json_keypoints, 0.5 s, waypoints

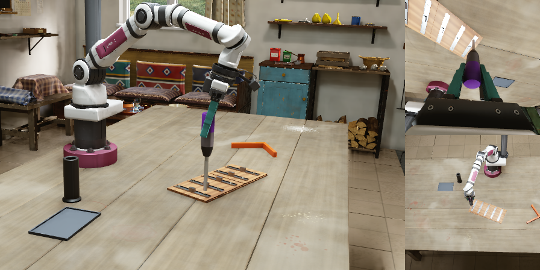R 432 -176 947, -26 -4 -97, 14 -99 0, 34. Camera 752 -1339 1242, -26 93 -25, 96 28 4
{"arm": {"points": [463.1, -171.4, 1062.7, 428.1, -149.4, 946.9, 435.8, -202.5, 946.9]}}

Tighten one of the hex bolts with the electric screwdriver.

{"arm": {"points": [462.4, -174.0, 1056.7, 428.3, -156.9, 940.8, 434.5, -200.1, 940.8]}}
